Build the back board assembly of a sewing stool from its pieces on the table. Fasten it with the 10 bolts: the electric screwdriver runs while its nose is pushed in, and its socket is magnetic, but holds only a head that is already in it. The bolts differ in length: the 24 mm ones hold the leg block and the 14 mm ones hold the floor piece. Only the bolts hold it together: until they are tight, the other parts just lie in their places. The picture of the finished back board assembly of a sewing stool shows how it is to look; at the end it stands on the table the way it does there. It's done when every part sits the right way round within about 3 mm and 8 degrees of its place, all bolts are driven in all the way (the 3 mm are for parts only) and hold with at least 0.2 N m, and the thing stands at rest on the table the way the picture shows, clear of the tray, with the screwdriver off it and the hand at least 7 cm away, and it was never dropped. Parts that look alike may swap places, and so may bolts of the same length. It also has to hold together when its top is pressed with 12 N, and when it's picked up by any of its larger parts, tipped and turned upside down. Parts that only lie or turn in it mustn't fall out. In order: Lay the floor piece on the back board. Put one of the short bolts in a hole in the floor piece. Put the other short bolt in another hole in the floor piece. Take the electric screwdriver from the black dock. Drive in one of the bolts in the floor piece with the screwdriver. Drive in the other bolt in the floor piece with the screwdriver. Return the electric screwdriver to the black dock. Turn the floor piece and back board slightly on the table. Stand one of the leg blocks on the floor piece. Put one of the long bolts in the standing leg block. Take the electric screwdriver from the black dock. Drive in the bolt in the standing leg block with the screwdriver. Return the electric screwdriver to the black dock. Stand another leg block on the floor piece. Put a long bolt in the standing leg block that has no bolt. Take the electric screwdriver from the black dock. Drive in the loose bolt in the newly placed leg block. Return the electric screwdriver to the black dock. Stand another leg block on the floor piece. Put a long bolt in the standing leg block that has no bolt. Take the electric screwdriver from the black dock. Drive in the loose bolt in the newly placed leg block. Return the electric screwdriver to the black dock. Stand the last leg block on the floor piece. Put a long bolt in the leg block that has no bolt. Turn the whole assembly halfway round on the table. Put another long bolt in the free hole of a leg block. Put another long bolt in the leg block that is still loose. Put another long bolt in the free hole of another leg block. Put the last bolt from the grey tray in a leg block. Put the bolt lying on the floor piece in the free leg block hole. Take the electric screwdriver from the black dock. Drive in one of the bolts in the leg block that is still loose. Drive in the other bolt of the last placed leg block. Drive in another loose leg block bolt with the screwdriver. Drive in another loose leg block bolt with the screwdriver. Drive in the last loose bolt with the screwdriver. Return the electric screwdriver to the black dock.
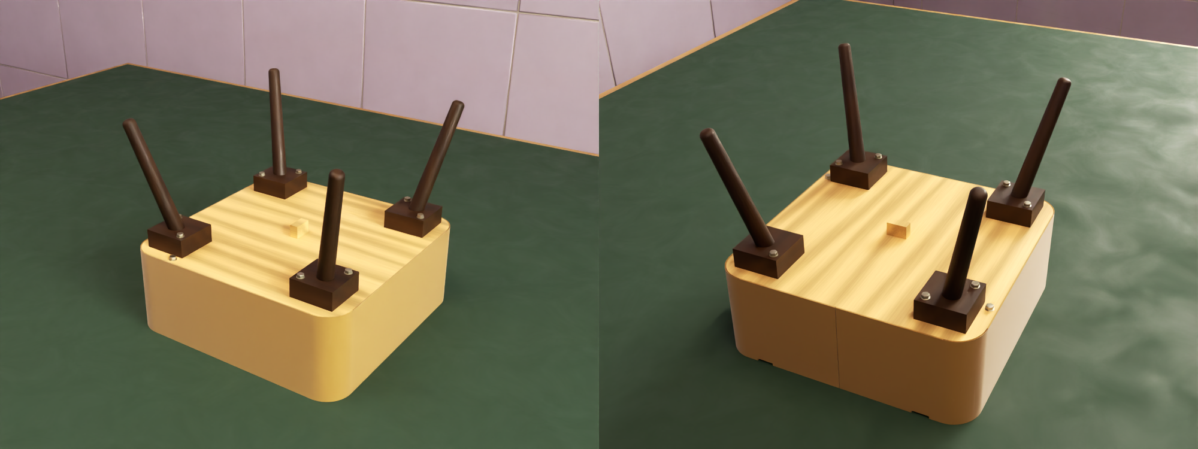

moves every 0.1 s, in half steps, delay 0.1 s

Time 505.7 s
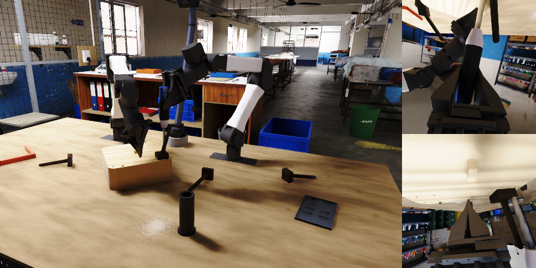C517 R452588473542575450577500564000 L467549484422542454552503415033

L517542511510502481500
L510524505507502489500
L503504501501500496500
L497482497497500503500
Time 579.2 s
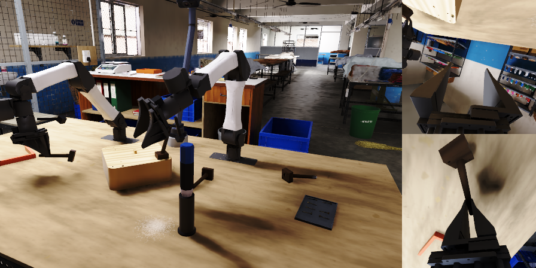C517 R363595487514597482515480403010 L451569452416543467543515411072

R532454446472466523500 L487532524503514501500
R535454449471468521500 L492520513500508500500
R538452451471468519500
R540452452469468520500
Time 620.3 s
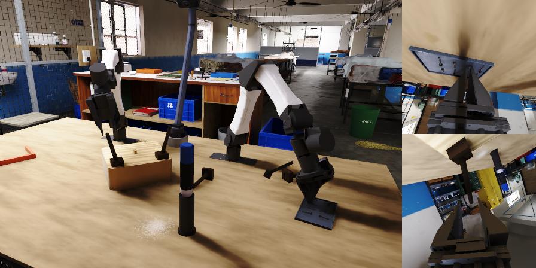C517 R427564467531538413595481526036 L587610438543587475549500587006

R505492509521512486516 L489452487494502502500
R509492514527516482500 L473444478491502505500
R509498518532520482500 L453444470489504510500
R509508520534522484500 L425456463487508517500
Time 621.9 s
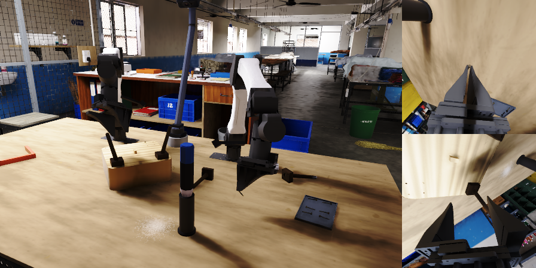C517 R433572482508586449574461445074 L523595430481594472552534579006

R510534518528534501500 L382464527513506531500
R512542515525534504500 L388460531515506531500
R514544510523532505500 L396458535516506528500
R511538507517526505500 L399456538519506529500
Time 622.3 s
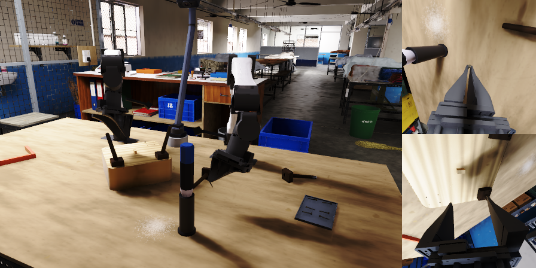C517 R434578486499593464560472425074 L503590435463591482548536580006

R507528502512518504500 L398454542521506529500
R503516501 L398452549523508528500
R502508499503504503500 L400452552526508527500
R502506499 L400454554530508525500
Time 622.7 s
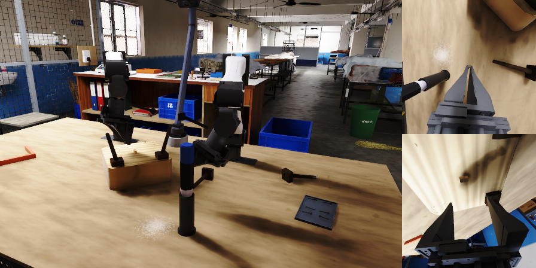C517 R435582487494595470552477418074 L487583442449586494546534582006

L403458556532506525500
L407468548533506522500
L411478536535508521500
L409488526536508519500
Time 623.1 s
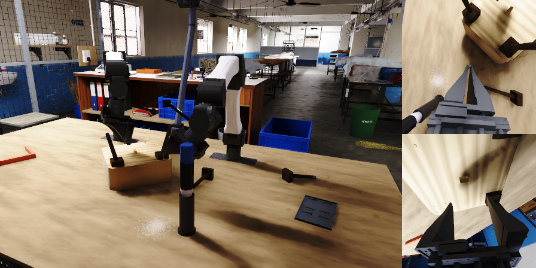C517 R435582487494595471552478417074 L470576453436576511545525586006

L404494523540508518500
L405496525541508515500
L407500526541510515500
L418506525534508513500
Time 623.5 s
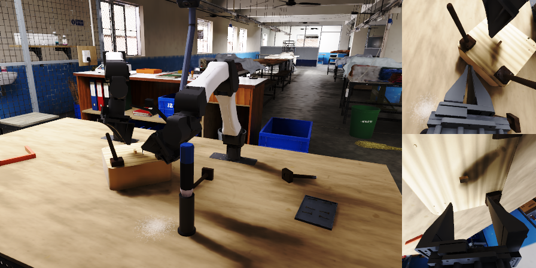C517 R435582487494595471552478417074 L451575458429562534548508587006

L431512520527506510500
L451520517518504504500
L469526515513502502500
L479528512
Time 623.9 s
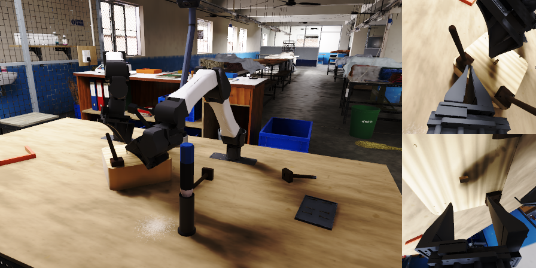C517 R435582487494595471552478417074 L441577461428553545551498586006

L483526512
L488526513
L489522512
hold
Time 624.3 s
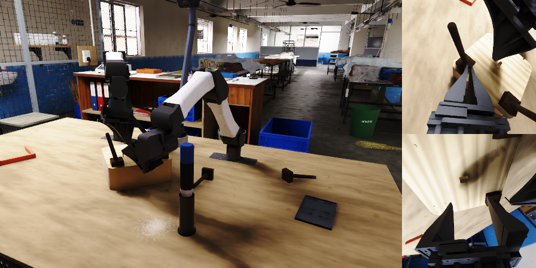C517 R435582487494595471552478417074 L438580463428552545551497586006

hold
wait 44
L495504504
L491504503506502500500
L489504504
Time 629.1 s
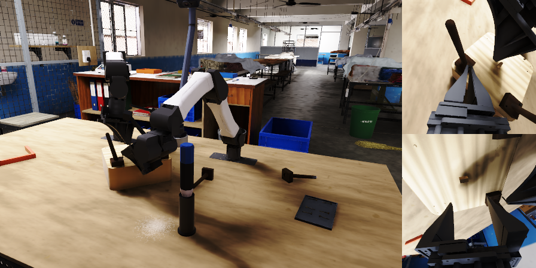C517 R436582487494595471552478417074 L437581463428552545551497586006

L489506504507502502500
L491504503
L492506501505500502500
L494510502504500501500
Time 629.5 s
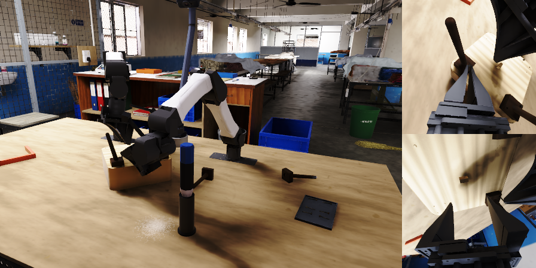C517 R436582487494595471552478417074 L437582464428551547552494585006

L495516504
L497516503
L498518505
L498518505506500498500
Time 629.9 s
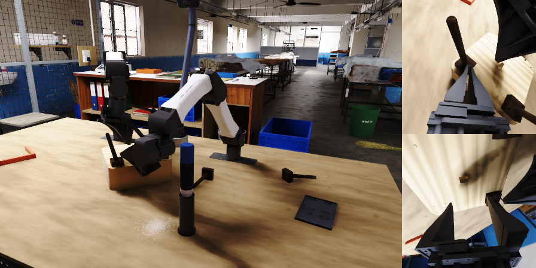C517 R436582487494595471552478417074 L436583463428551547552495585006

L498518505
hold
hold
hold
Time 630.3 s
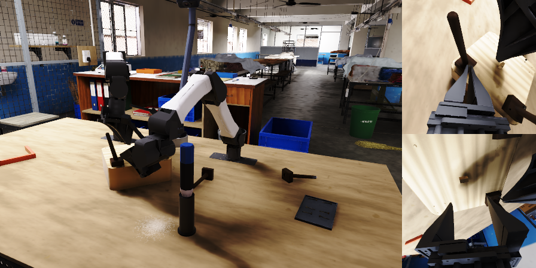C517 R436582487494595471552478417074 L436584464428551547552494585006

hold
hold
hold
hold
hold
hold
hold
hold
hold
L498514505
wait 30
L498518505503500497500
L499522504
L499524503501502496500
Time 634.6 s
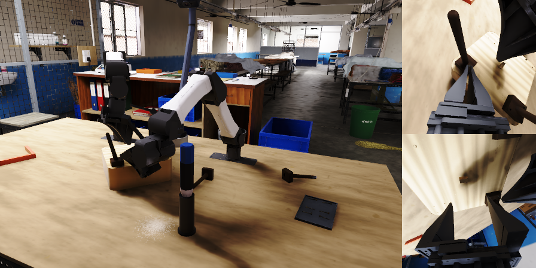C517 R436582487494595471552478417074 L436584464428551547552495585006

L499524503
L499522503
L497518503
L497516503
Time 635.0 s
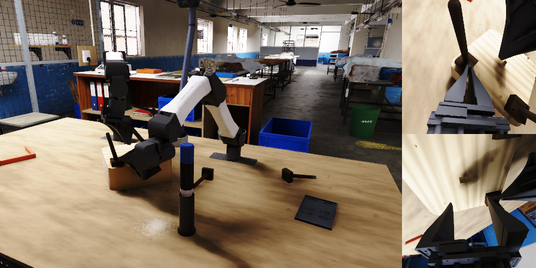C517 R436582487494595471552478417074 L436586464429552547552494585006

hold
hold
L499516503499502496514
L499516503499502496505
hold
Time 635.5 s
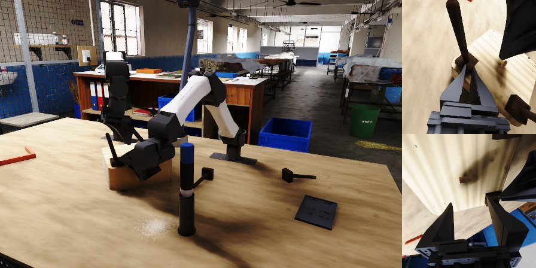C517 R436582487494595471552478417074 L436586463429552547552494585015

L498512505501500497500
hold
L499512504
L500512506501502497500
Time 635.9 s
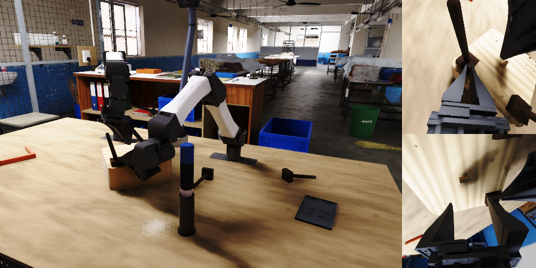C517 R436582487494595470552478417074 L436586463428552546552495585011

hold
hold
hold
hold
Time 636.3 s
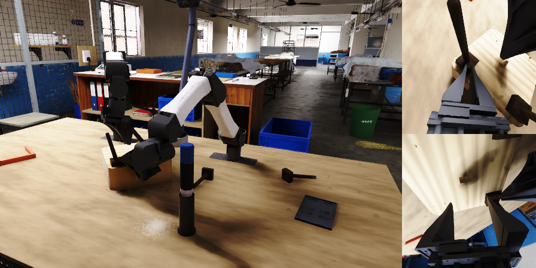C517 R436582487494595470552478417074 L436586463429552547552495585011

hold
hold
hold
hold
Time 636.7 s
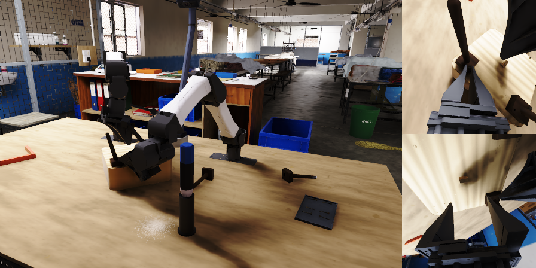C517 R436582487494595470552478417074 L436586463429552547552495585011

hold
hold
hold
hold
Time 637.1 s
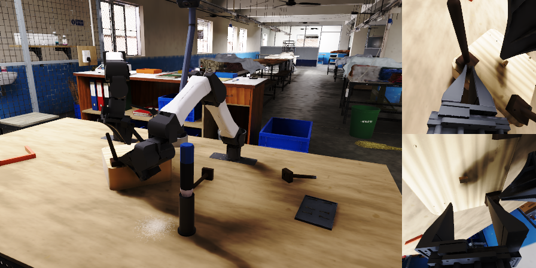C517 R436582487494595470552478417074 L436586463429552547552495585011

hold
hold
hold
hold
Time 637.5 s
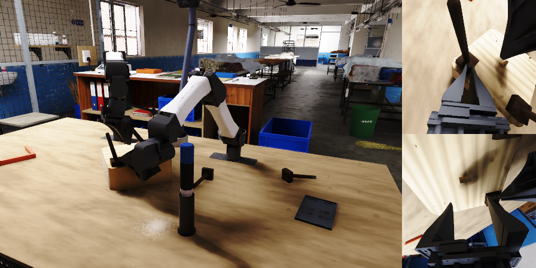C517 R436582487494595470552478417074 L436586463429552547552495585011

hold
hold
hold
hold
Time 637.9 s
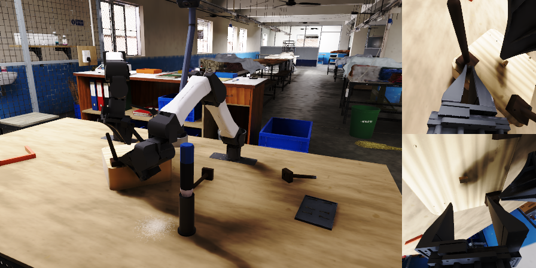C517 R436582487494595470552478417074 L436586463429552547552495585011

hold
hold
hold
hold
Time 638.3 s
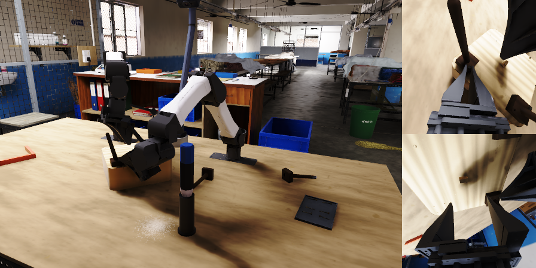C517 R436582487494595470552478417074 L436586463429552547552495585011

hold
hold
hold
hold
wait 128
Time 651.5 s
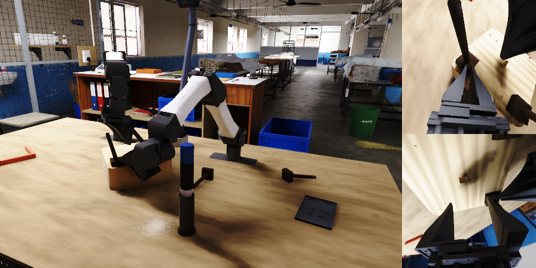C517 R436582487494595470552478417074 L436586463428552546552495585011

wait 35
L499510504
L503504497499500498500
L507496491500500500500
L509486488498500501500
L512476485497500503500
L516470484494500502500
L519464483492500501504
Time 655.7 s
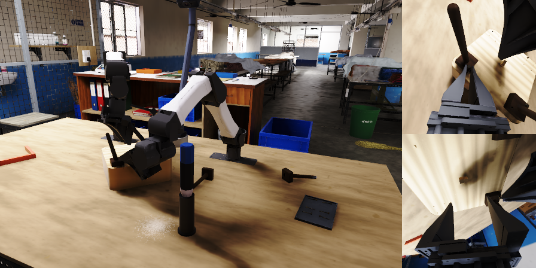C517 R436582487494595470552478417074 L437584462428552546552495585011

L523462486484502503500
L524464489476504504505
L525470493468506505500
L526476495460508506506
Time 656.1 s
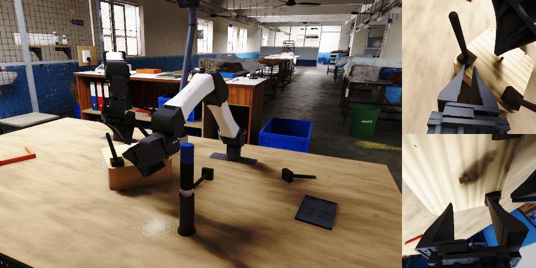C517 R436582487494595470552478417074 L441580460429555543553502585019

L529482498455510505500
L531488498455512503504
L530492496456512503500
L528494494458510502506
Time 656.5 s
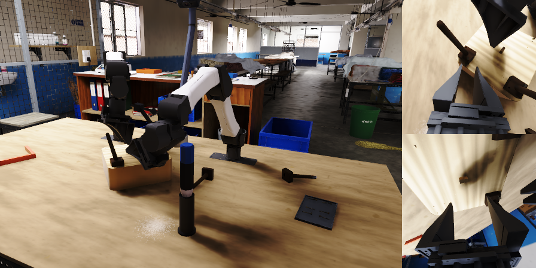C517 R436582487494595470552478417074 L445578460429562534558523578029

L527492493456510503500
L529490492454510501505
L530488489453510500500
L532486489453510500505
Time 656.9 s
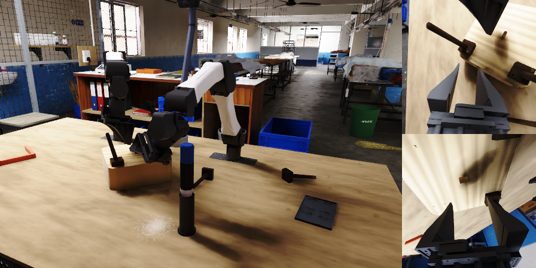C517 R436582487494595470552478417074 L450577459430568522562543566040

L532488489455510499500
L531490487457508498506
L531492485456508496500
L533490484454510495505
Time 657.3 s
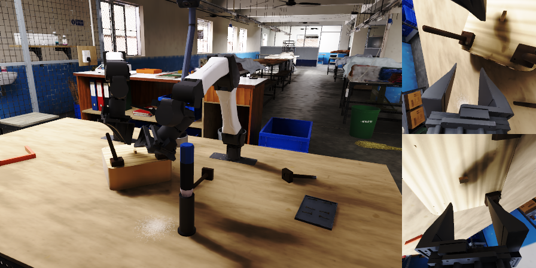C517 R436582487494595470552478417074 L455576457432573508566557548051

L534488484453510493500
L534486482455508493504
L534486482457508492500
L533486480457508492500
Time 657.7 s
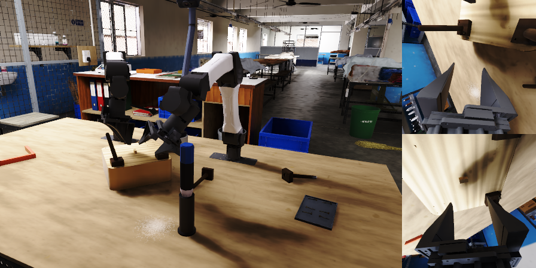C517 R436582487494595470552478417074 L460574454435575490572566524060

L535486479457506492500
L537486478456506490500
L539484480458506489500
L539482480457506487505
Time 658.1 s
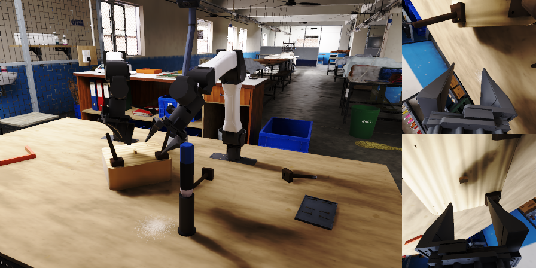C517 R436582487494595470552478417074 L466572450438574473576565503060

L541482479457504487500
L543480478457504486497
L546480475456502484500
L546478473458502483500
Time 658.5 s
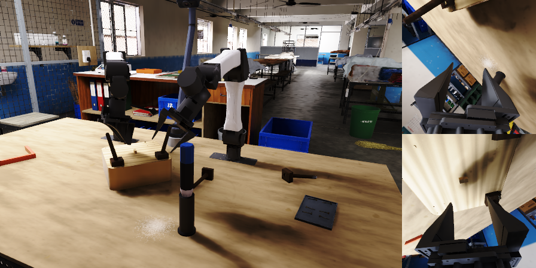C517 R436582487494595470552478417074 L473569446443570457581557484062

L544482468460500482500
L544488461462500482500
L544502450463500479500
L546514439462500477500
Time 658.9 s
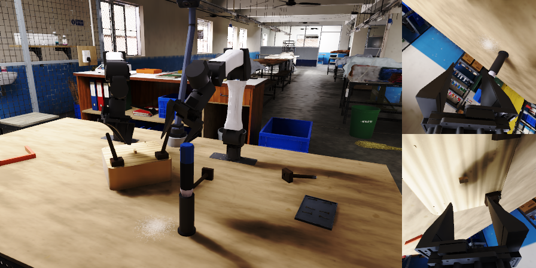C517 R436582487494595470552478417074 L480566441449564442586544473062

L547514435464498477500
L545508435465496479500
L548508437466496476500
L553514439467494473500
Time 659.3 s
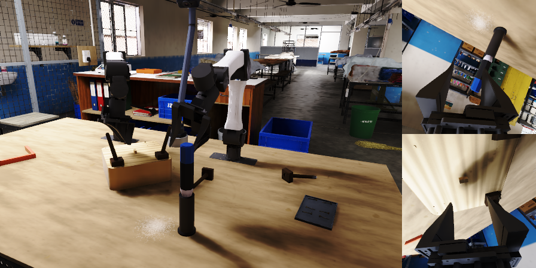C517 R436582487494595470552478417074 L488566428458553426591522464062

L551518441474494475500
L542518445477494478500
L526510446484494484500
L511504452488496491500
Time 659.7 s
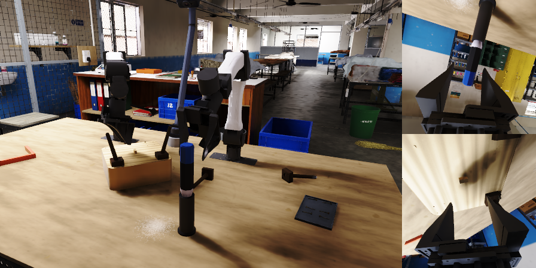C517 R436582487494595470552478417074 L496567418468544416594502465062

L502502463494498496500
L499496468
hold
hold
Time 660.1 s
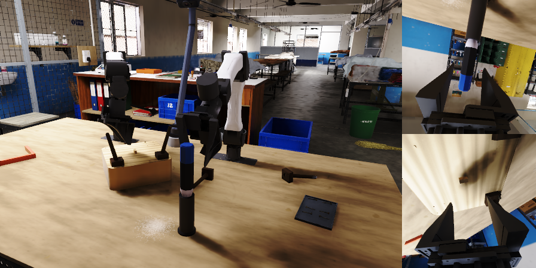C517 R436582487494595470552478417074 L496569414469543415594499465062

hold
hold
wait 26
L504490486496498499497
L502492482
